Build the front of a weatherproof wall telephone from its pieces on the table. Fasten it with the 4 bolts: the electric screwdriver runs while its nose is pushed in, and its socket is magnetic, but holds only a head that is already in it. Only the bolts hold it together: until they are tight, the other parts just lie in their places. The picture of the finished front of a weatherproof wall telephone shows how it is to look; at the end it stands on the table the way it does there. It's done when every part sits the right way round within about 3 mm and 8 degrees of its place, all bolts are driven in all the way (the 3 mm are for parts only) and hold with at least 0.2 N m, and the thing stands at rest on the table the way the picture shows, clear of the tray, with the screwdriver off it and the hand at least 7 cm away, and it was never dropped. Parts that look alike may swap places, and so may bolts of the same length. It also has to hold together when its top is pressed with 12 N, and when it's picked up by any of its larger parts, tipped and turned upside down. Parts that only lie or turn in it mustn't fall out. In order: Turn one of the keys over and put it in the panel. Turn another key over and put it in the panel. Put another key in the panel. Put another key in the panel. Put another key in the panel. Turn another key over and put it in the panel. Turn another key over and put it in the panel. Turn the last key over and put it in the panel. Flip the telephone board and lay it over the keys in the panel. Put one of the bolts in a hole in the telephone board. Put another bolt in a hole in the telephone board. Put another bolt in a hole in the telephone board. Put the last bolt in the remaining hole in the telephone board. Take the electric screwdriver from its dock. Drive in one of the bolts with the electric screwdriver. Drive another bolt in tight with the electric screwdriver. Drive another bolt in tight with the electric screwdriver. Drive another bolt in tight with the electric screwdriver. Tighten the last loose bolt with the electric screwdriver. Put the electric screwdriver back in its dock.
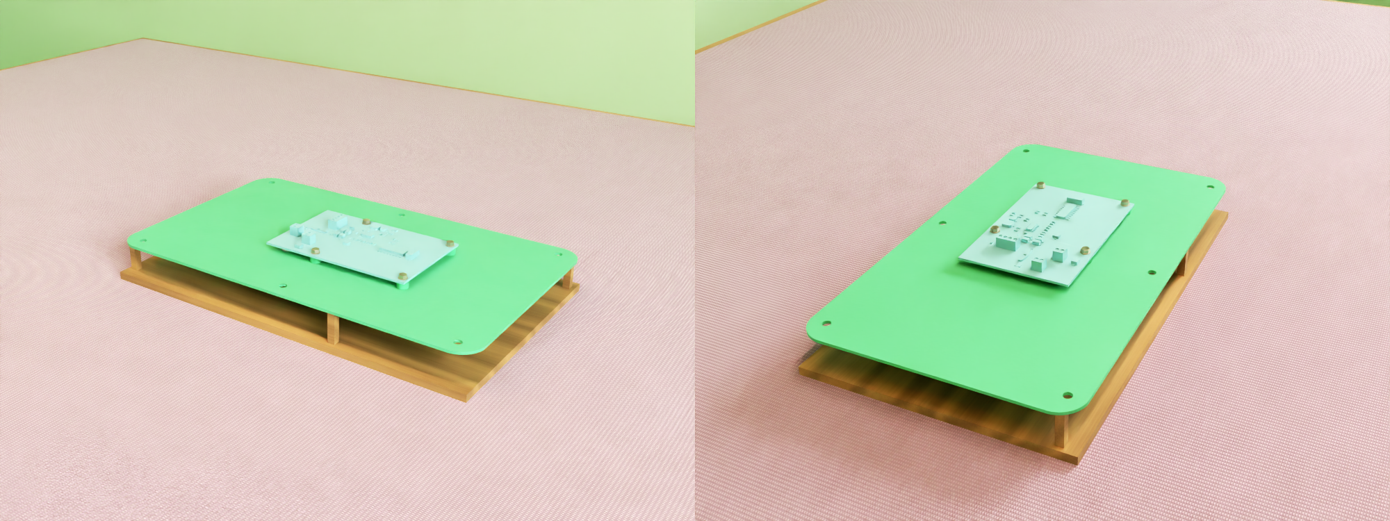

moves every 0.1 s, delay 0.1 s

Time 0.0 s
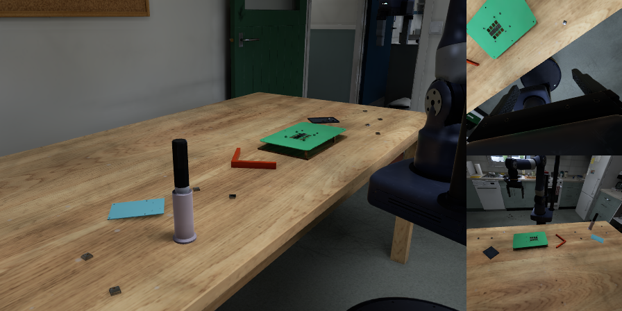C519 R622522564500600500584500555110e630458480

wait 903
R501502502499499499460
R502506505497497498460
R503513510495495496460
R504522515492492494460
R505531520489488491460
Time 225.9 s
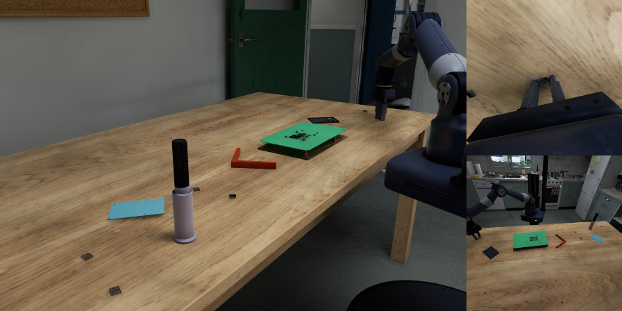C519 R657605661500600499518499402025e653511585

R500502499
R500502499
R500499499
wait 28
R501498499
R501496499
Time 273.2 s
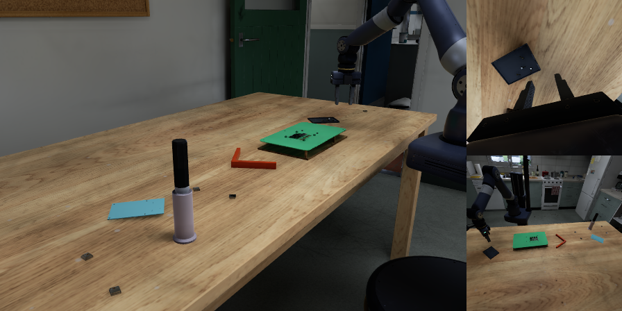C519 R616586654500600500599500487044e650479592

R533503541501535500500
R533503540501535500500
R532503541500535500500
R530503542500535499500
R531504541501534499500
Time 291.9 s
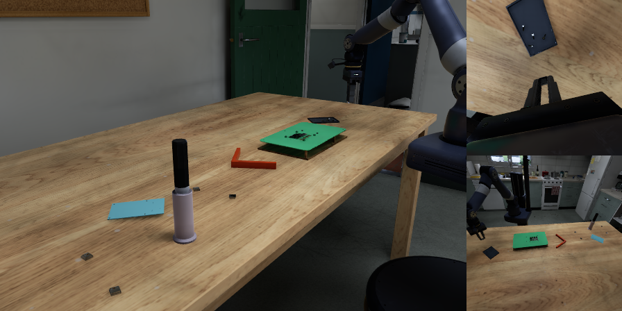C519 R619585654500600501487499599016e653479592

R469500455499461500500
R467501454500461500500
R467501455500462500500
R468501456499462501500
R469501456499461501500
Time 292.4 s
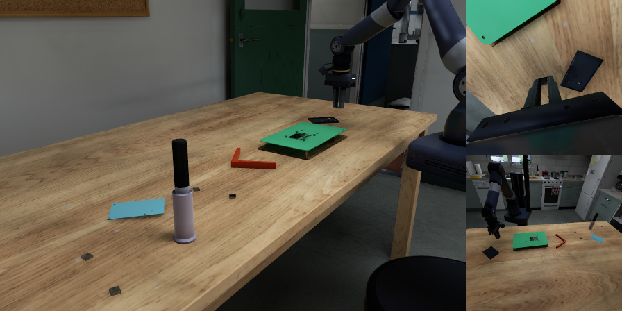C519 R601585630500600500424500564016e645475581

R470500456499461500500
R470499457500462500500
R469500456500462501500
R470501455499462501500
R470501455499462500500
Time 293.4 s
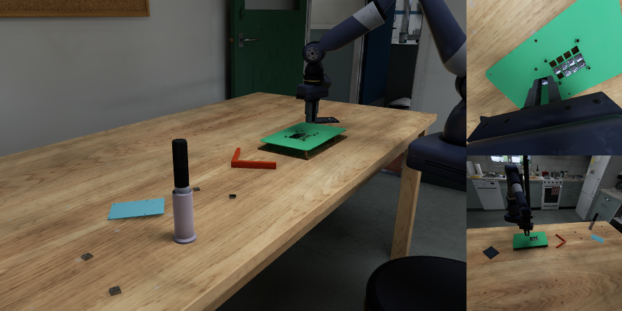C519 R565588581501600500426501433016e627477560

R476510465500483501500
R483512474500492501500
R489511483499497501500
R495509491499499500500
R500505497
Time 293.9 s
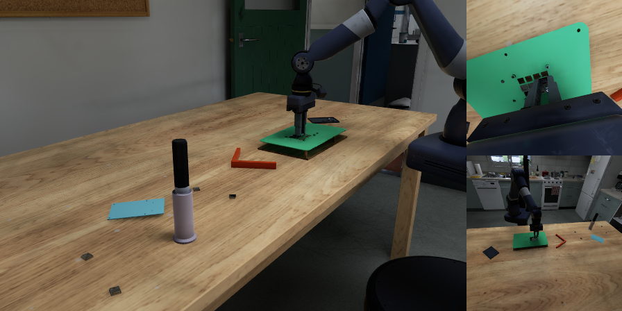C519 R555593569500600500438500421016e621482555

hold
R501500500
hold
R501499500
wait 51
R502501499
R504502497
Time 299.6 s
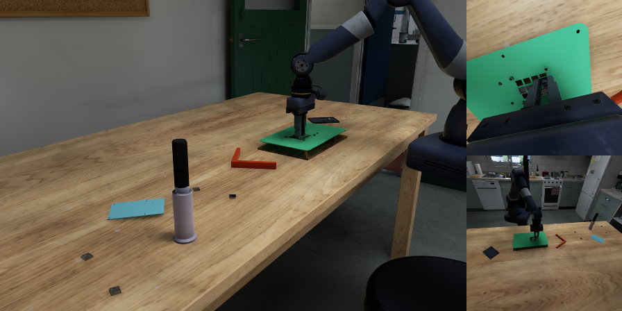C519 R556595569501600499438500421016e620483555

R504502497
R503502499
R502502500
R501501500
R501500500
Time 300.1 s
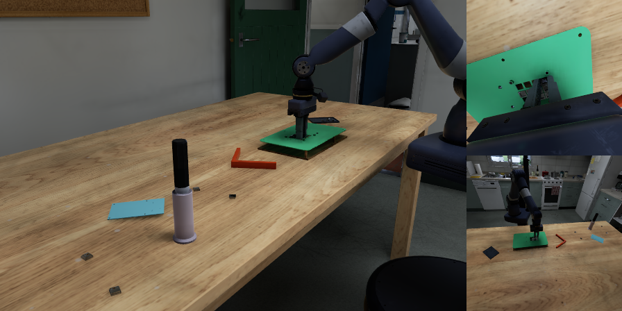C519 R557596568501600499438500421016e619483555

R501500500
hold
R501500499
hold
hold
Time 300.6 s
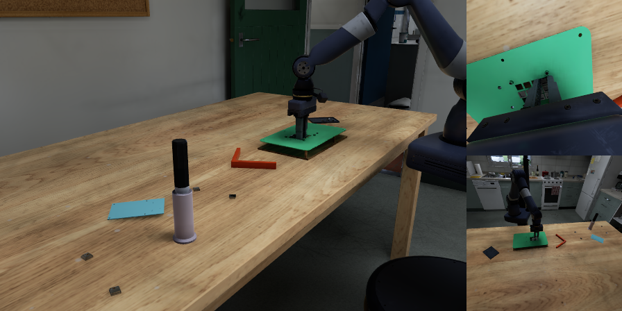C519 R557596568501600500438500421016e619483554

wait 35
R501499501
R500499501
R500499501
hold
hold
hold
hold
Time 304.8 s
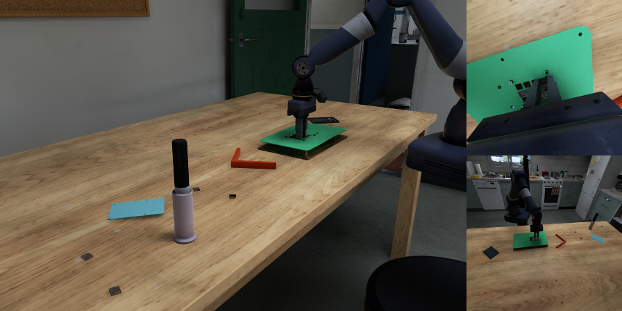C519 R556596568501600499438500421016e619483555

hold
hold
hold
hold
hold
hold
hold
hold
hold
hold
hold
hold
hold
hold
hold
hold
hold
hold
hold
hold
hold
hold
hold
hold
hold
hold
hold
hold
hold
hold
hold
hold
hold
hold
hold
R501499500500500501515
R501499500500500501505
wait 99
R501498500
R501495500
R501489500
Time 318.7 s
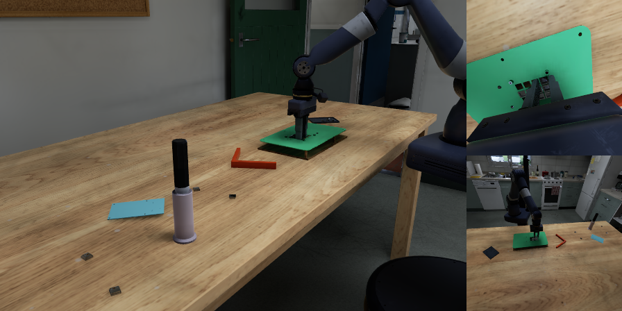C519 R556596568500600500438500421021e620482554

R501484500
R502481500
R502481500
R502485499
R501488500
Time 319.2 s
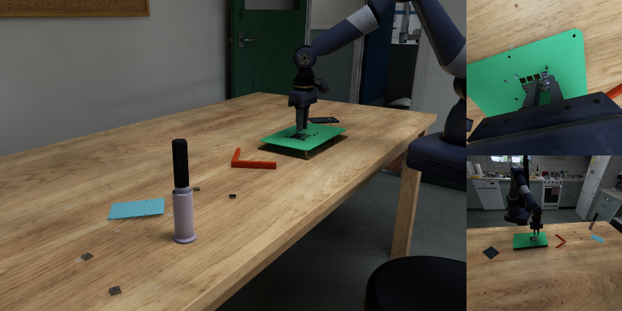C519 R557587568500600500438499421021e624479554

R501493500
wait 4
R501499500
hold
B500501500
B498505500
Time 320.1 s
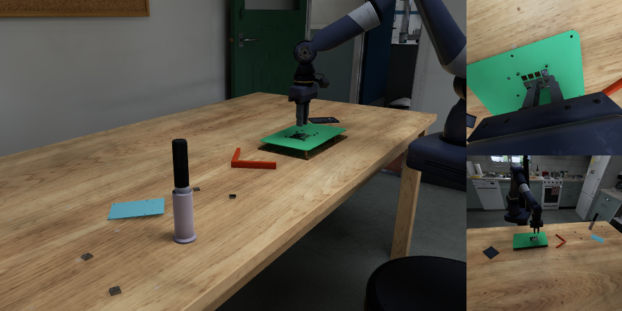C519 R557585568500600500438500421021e625478553

B496512500
B494520500
B492528501
B489534501
B487540500
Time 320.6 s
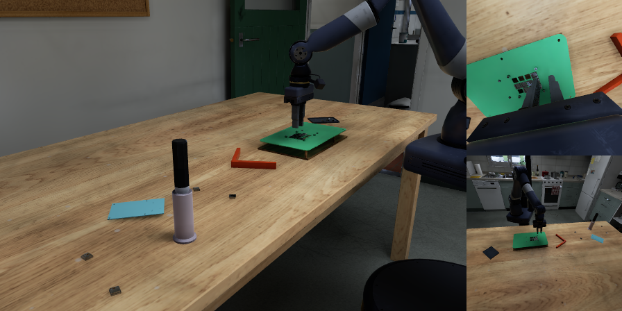C519 R550585559500600499438499421021e616478543

B485545500
B484551501
B482556501
B481560501
B480563501
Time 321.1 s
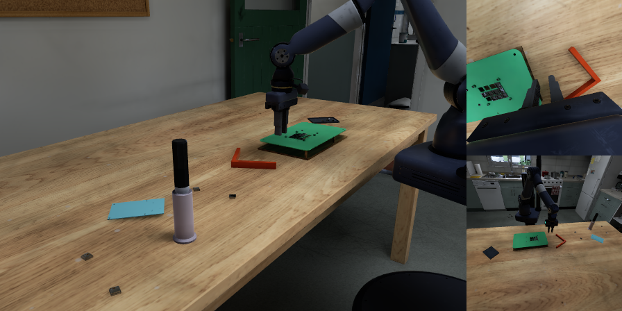C519 R534585540500600499438499421021e602478525

B480566501
B479567501
B478568501
B479567501
B479567501
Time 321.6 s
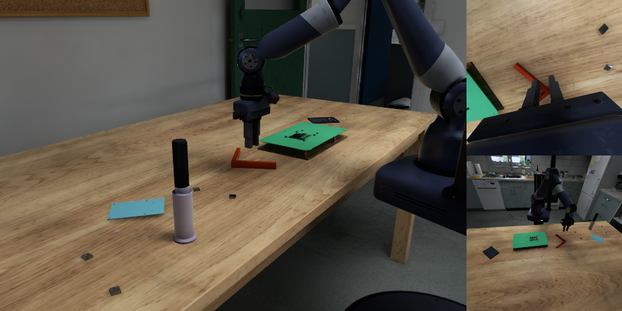C519 R508585506500600500439500421021e573478489

B480564501
B481562500
B482559500
B482554501
B484550501
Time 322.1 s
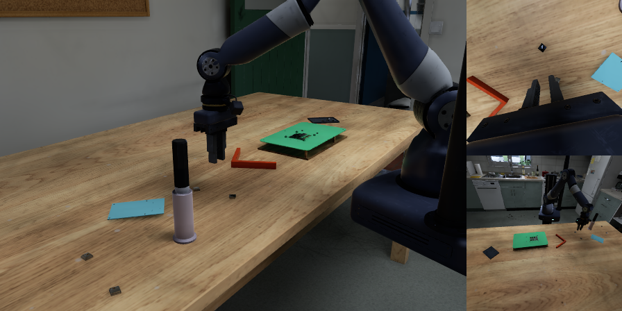C519 R485585478500600500439500421021e551478462

B486545501
B488539501
B489532500
B492526500
B494519500
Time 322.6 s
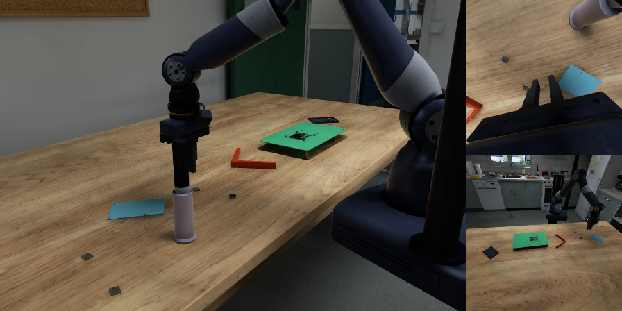C519 R471585460500600500439500421021e538478445

B496511500
hold
R501499501500500500500
hold
hold
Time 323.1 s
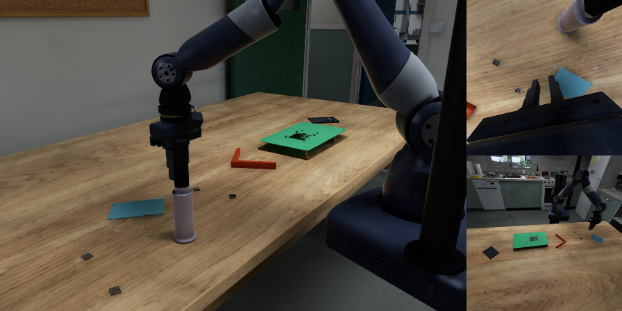C519 R468585457500600500439500421021e536478443

hold
hold
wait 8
R504499502500503500523
R509499505500508500500
R516500510500516501500
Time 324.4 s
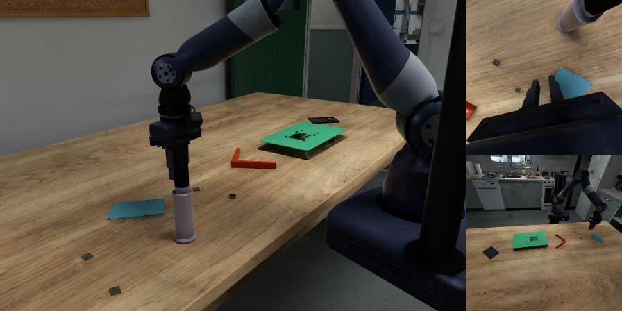C519 R469585457500600500436500423025e537477443

R524503515500525501500
R534506520500534500500
R540508523500541500500
R540512523500540500500
R537517522500535500500
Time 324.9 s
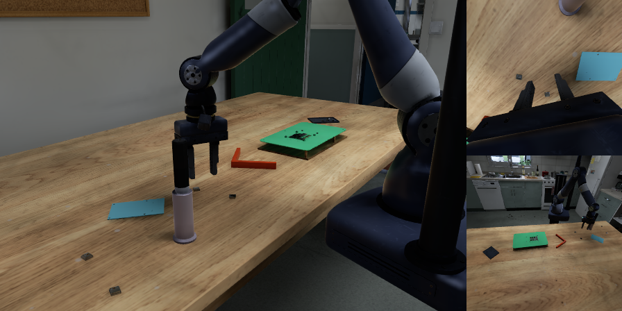C519 R483588465499600500407499464044e544473447

R529520518500525500500
R522521513500515499500
R515518508501507499500
R509513504501503500500
R505508501
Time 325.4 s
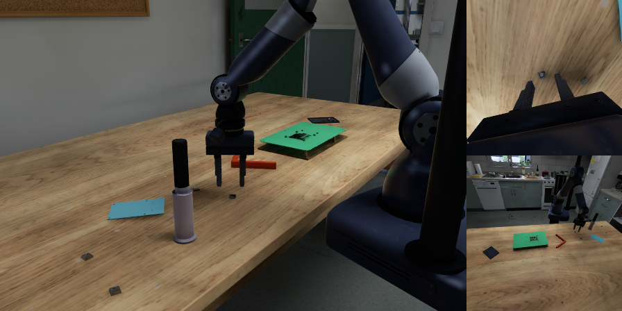C519 R498599474500600500400499505044e546474453

hold
hold
hold
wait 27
R501501500500500500481
R500503498
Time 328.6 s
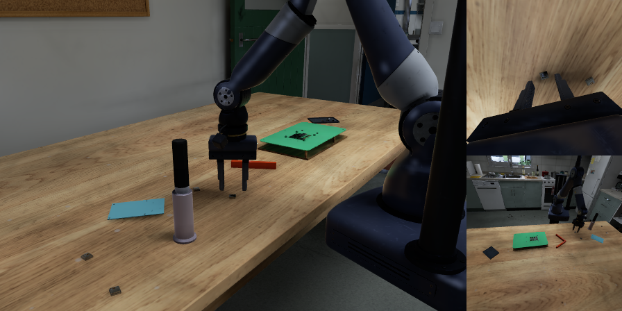C519 R499600474500600500400499506044e545474453

R500506496
R500507497
R501506498
hold
R501500500
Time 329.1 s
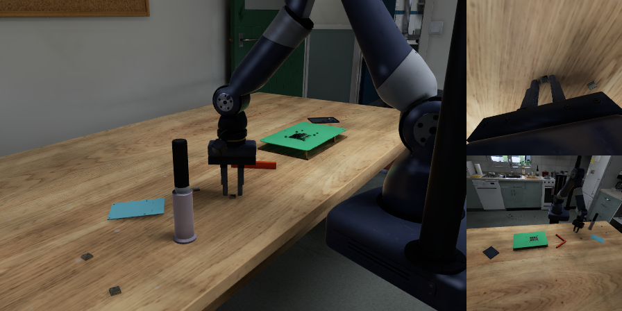C519 R498603473500600500400500506025e543476453

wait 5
R501500500
R501502500
R501502499
R501502499
hold
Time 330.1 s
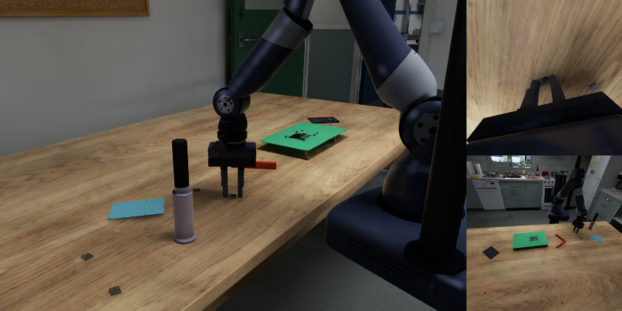C519 R498604472500600500400500506025e542476453

R501501500
R501502500
R501502500
R501502500
R501502500
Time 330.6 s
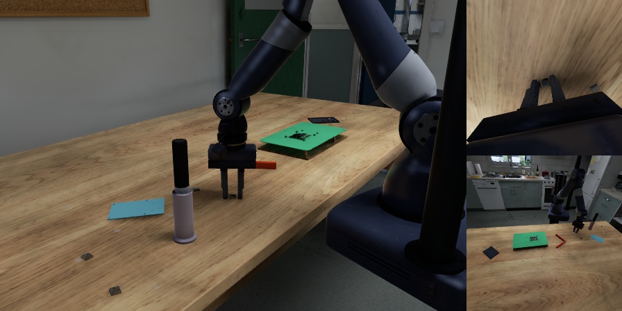C519 R498605472500600500400500506025e542476454

R501499500
hold
hold
R501500500
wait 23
R501499500
R500497500
R500496500
hold
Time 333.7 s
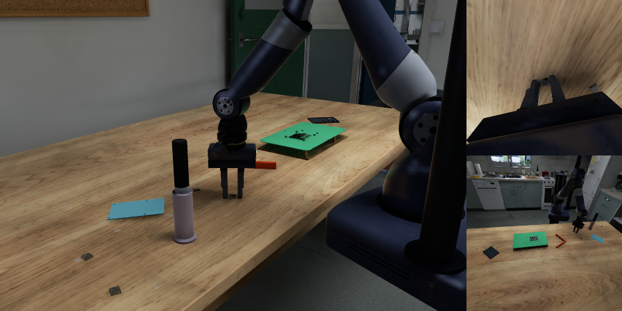C519 R498604472500600500400500506025e542476453

hold
R501499500
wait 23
R501499500500499500497
R501499500500499500496
R501499500500500500508
R501500500500501500497
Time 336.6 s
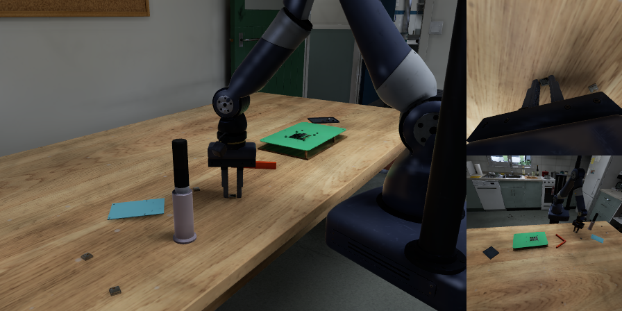C519 R498604472500600500400500505021e542476453

hold
hold
R501499500500499500497
hold
R500499500500500501497
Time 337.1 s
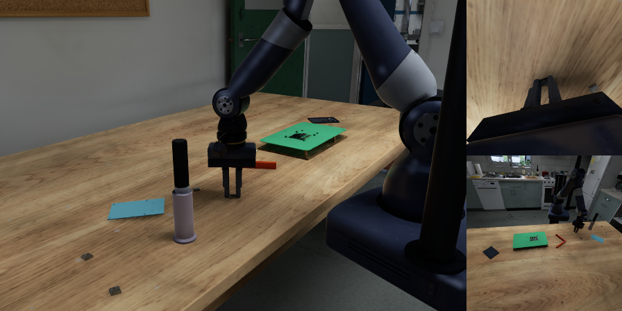C519 R498604472500600500400500505016e542476453

hold
hold
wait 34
R502498501
R502495502500501500500
R504489505500506500500
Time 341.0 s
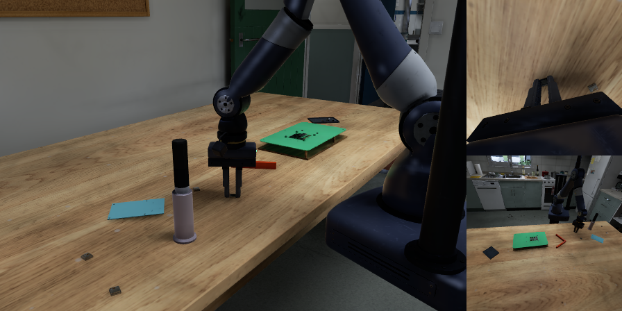C519 R498603473499600500400499506016e543475453

R507483509500512500500
R511476515500521500500
R514471520499530500500
R516473525499538500500
R517478529500544500500
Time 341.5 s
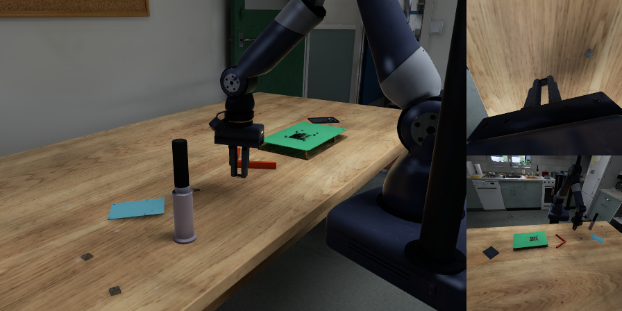C519 R503592480499600500410499543016e551471453

R519486531500548499500
R520494531500551499500
R520498531500553500500
R519498530501552500500
R517499530501552500500
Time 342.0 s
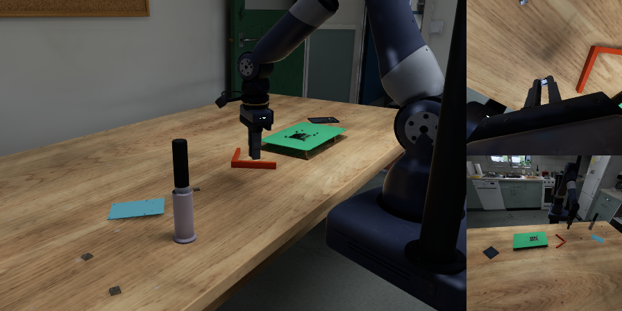C519 R515587498500600500492500600016e560468460

R517500530500553500500
R517500530500553500500
R518499530500553499500
R519498531500553500500
R519498531500552500500
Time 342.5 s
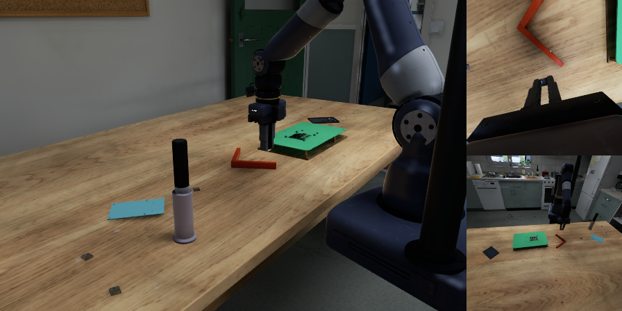C519 R523587513501600500574500568016e563470466

R519499530500553500500
R519499529501553500500
R518498530501552500500
R518499531500553500500
R518500531500553500500
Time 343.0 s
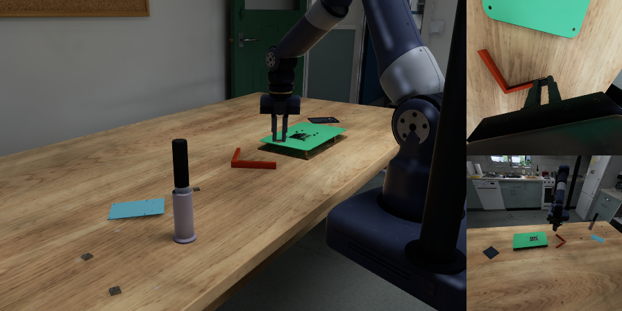C519 R535586532500600500593500464016e567473476

R519500530500552500500
R520499530500552499500
R520500531500553499500
R519501531501552500500
R519501531501553500500
